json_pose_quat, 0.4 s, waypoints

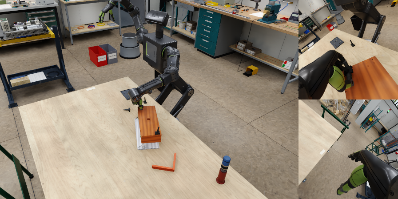R 309 -382 521, 0 0 -100, 100 0 0, 96, tips 15 -12 123, 21 106 124, 4 106 125, -13 107 122, -28 104 102. L 431 388 114, -22 9 -97, 38 92 0, 8, tips 16 -29 106, 18 -59 108, 7 -45 63, -10 -43 56, -22 -42 51. Base. Camera 1130 1549 1103, -46 -69 -56, -84 54 2
{"right": {"position": [0.309, -0.382, 0.521], "rotation": [0.001, -0.707, -0.707, 0.000], "gripper": 0.096, "thumb": [0.015, -0.012, 0.123], "index": [0.021, 0.106, 0.124], "middle": [0.004, 0.106, 0.125], "ring": [-0.013, 0.107, 0.122], "little": [-0.028, 0.104, 0.102]}, "left": {"position": [0.431, 0.388, 0.114], "rotation": [0.116, -0.194, -0.974, -0.024], "gripper": 0.008, "thumb": [0.016, -0.029, 0.106], "index": [0.018, -0.059, 0.108], "middle": [0.007, -0.045, 0.063], "ring": [-0.010, -0.043, 0.056], "little": [-0.022, -0.042, 0.051]}, "base": [0.000, 0.000, 0.000]}

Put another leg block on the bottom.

{"right": {"position": [0.308, -0.382, 0.522]}, "left": {"position": [0.430, 0.388, 0.114], "rotation": [0.115, -0.195, -0.974, -0.023], "gripper": 0.013, "thumb": [0.016, -0.024, 0.107], "index": [0.018, -0.065, 0.108], "ring": [-0.011, -0.043, 0.056], "little": [-0.021, -0.041, 0.051]}}
